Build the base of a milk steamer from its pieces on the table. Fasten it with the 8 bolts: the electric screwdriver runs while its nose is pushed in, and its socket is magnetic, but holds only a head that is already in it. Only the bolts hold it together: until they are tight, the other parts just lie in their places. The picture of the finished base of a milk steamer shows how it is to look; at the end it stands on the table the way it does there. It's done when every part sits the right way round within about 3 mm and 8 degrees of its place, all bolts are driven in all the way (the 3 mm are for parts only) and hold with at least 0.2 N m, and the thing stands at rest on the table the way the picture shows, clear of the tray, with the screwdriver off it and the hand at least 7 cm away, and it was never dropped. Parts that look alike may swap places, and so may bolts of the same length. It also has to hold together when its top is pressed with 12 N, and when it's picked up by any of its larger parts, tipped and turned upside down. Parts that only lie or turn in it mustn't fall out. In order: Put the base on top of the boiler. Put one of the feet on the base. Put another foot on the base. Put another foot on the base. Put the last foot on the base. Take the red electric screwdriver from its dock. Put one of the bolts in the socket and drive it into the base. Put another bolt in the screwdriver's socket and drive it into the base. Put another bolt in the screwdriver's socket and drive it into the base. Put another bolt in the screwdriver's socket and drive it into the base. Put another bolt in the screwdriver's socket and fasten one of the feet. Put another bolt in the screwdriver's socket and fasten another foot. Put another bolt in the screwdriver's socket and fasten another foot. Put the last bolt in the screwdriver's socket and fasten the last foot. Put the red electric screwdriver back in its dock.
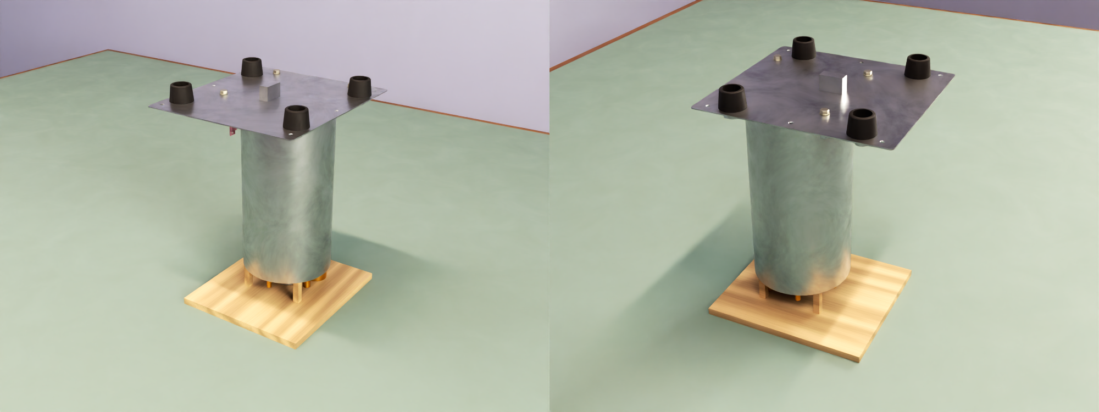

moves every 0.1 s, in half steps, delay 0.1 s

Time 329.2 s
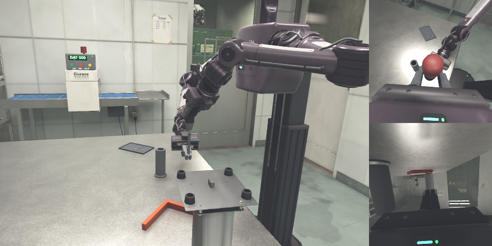C515 R510594471511521403599500512002e512537602 L508554473461574555582500558033e603504403

R503496503498528500500
R501496502500522500500
R501498502500506500500
R500498502498494501500
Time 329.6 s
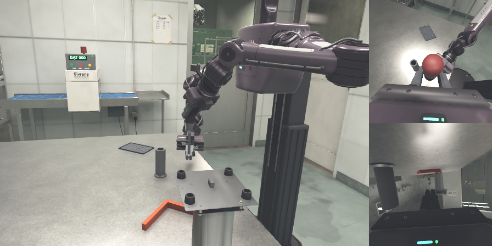C515 R510594471492521403600500492002e517541604 L508554473461574555582500558033e603505403

hold
R501496502500498500500
R503496503
hold
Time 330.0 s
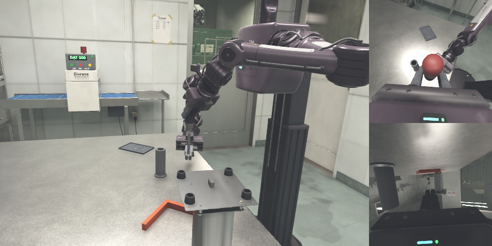C515 R509594471494521402600500494002e517541604 L508554473461574555582500558033e603504403

Re508508502
hold
hold
hold
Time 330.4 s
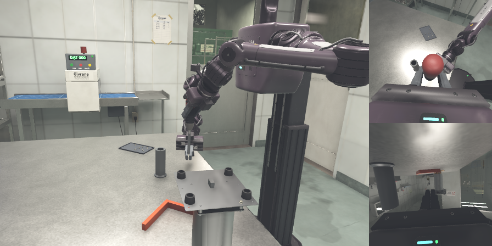C515 R510594471495521402600500494002e518542604 L508554473461574555582500558033e603504403

hold
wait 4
R501496502498504500500
R501496502498510500500
R501496502500516500500
